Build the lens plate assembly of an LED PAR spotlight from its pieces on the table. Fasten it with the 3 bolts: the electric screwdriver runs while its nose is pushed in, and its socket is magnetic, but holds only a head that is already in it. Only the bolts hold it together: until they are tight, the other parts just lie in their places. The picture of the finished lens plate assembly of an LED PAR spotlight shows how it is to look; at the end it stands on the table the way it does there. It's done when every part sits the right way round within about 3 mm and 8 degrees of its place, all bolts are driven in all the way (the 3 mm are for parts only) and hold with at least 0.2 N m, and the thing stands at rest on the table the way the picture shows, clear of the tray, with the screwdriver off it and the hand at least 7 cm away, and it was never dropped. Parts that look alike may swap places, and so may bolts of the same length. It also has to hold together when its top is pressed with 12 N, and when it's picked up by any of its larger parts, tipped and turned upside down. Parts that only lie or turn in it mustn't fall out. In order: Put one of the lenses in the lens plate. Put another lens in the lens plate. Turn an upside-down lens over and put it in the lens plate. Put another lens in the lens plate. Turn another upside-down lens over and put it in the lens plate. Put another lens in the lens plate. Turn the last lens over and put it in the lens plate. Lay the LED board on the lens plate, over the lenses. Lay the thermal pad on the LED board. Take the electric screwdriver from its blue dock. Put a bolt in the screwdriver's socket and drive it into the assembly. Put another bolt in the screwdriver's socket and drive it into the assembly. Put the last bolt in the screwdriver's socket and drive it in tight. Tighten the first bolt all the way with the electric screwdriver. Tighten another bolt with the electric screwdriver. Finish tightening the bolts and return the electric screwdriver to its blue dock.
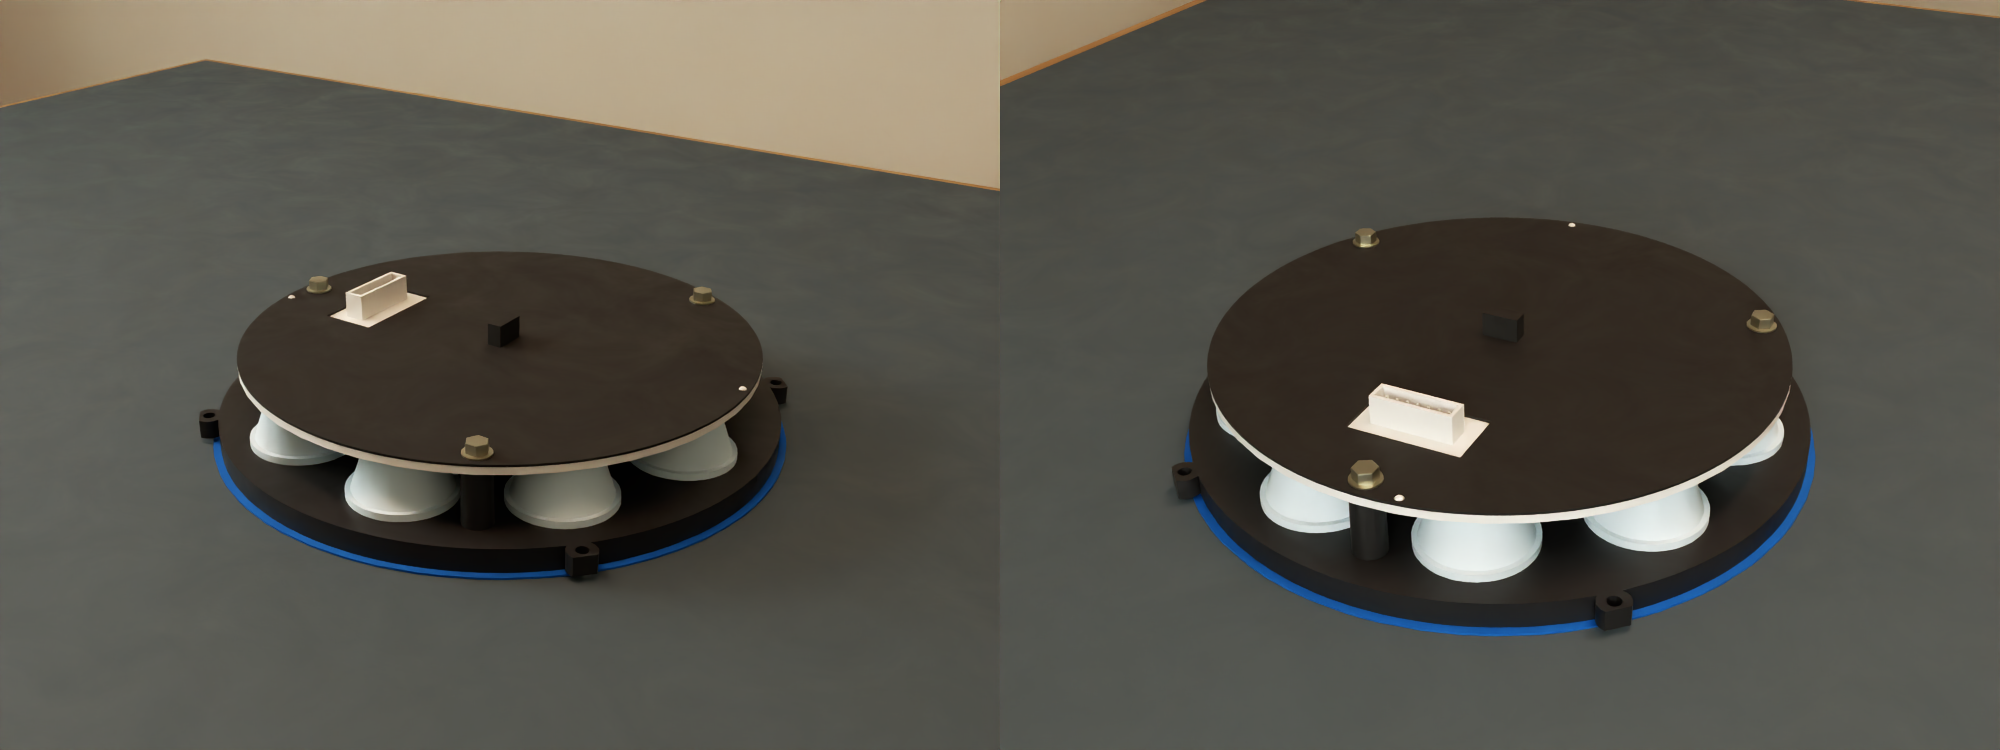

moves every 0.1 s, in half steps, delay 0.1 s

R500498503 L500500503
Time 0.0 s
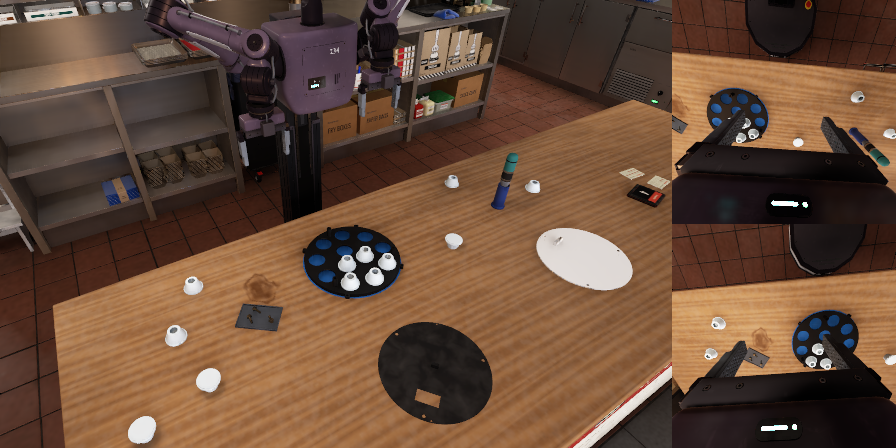C540 R454650502500600500586500551110e393569544 L535640555500600500586500551110e568549625

hold
hold
L501498504
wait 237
R500498503
R496498499499502499500
R490496493
R484494485499504496500
R478494479497506494500e486506509
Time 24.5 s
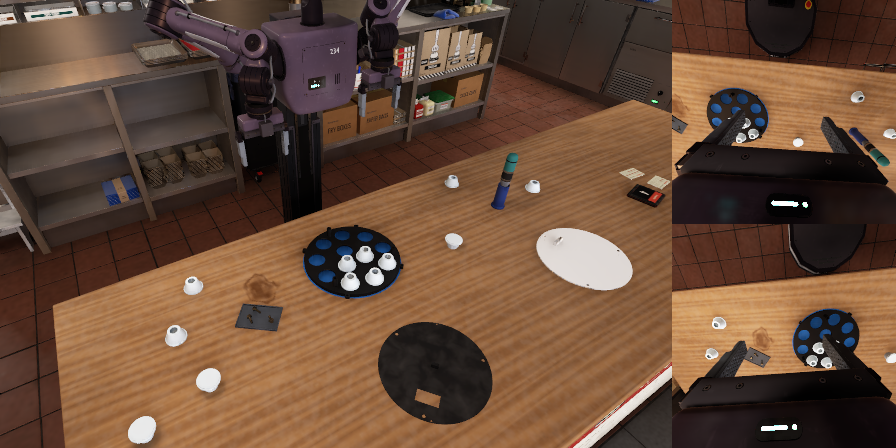C540 R453650501501600499586500550110e392569544 L535640556500600500586500551110e568549625

R473494476496506493500
R467494474497506492500e479510513
R460496470497508492500
R454500467496508490500e475518515
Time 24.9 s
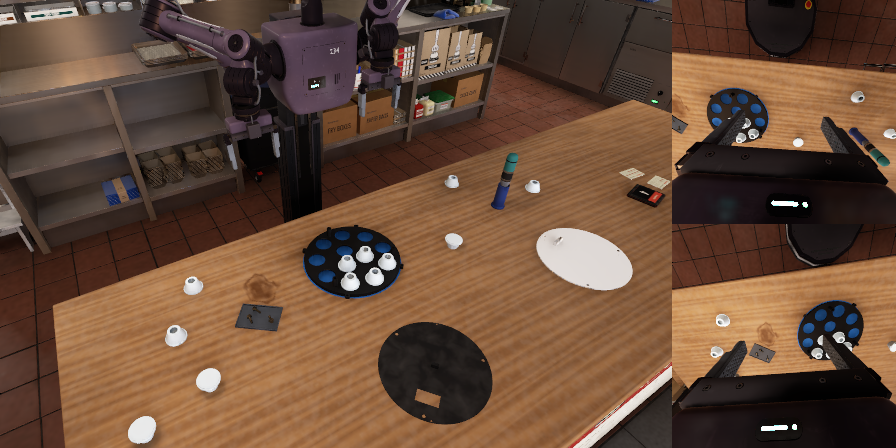C540 R447649495506600497589495546110e387572547 L535640555500600500586500551110e568549625

R448504467496508490500
R443508467496508490500e471528516
R441514469497508489500
R440520470496508487500
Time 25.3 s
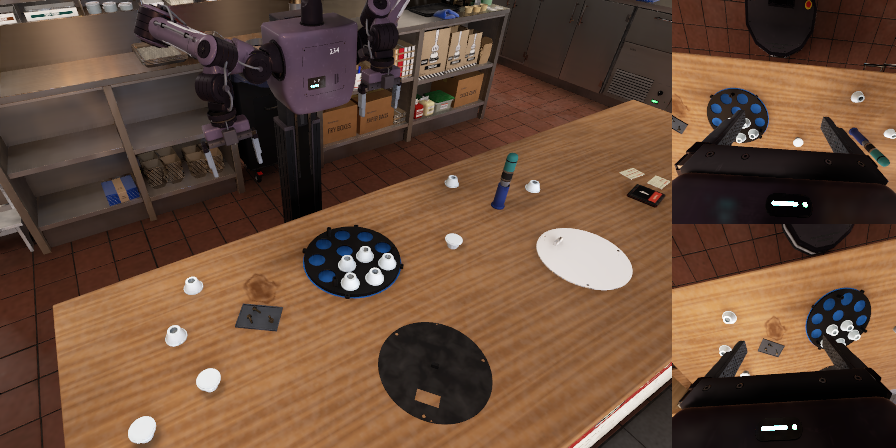C540 R436651487514599494591489541110e380578551 L535640555500600500586500551110e568550625

R440528473497506489500
R442538477498504487500e476542505
R446548478500502489500e477550500
R450556483498500490500e482556496
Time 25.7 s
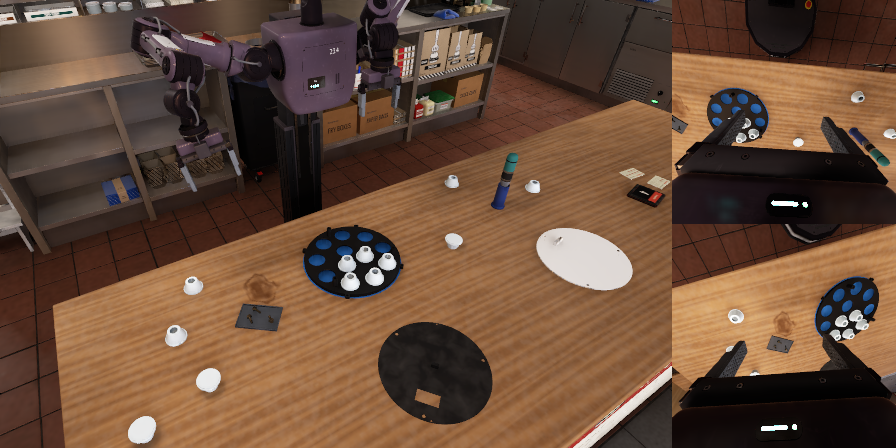C540 R422657480524597492591481537110e374587554 L535640555500600500586500551110e568549625

R456562485500498492500e486558495
R464568488501496493500e491556489
R472574492501494496500e494556483
R481574493500490497500e500554480
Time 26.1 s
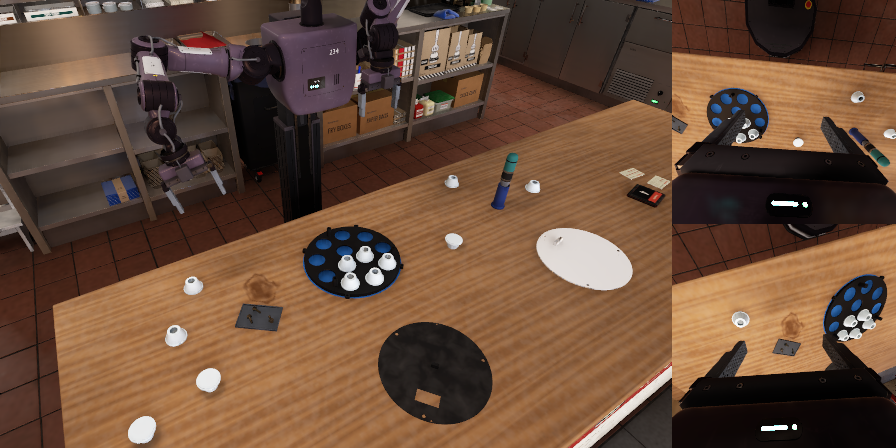C540 R412671476531595493589474538110e370599553 L535640556500600500586500551110e568550626

R489574495500486497500e507550476
R490574496501486501500
R496566493500484503500
R500564494499480504500
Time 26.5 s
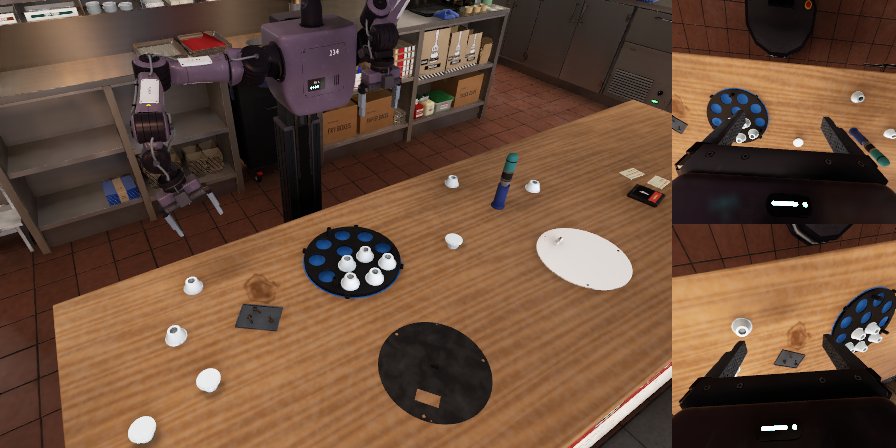C540 R409688474533594497584472546110e371609548 L535640555500600500586500551110e568550626

R500558492499478507500
R498550490499478510500e525528463
R496540487497478511500e526514464 Le500494492
R493532485497478511500
